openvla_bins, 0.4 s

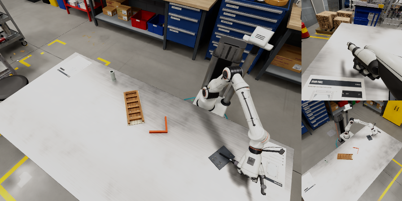R 621 475 997, 38 76 52, -68 62 -40, 0, tips 92 136 113, 31 53 86, 8 51 78, -17 52 68, -40 56 88. Base. Camera 1847, 0 -63 -78

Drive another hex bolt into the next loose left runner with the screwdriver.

127 125 127 128 128 128 0 128 128 128 128 128 128 128 128 128 128 128 128 128 128 128 128 128 128
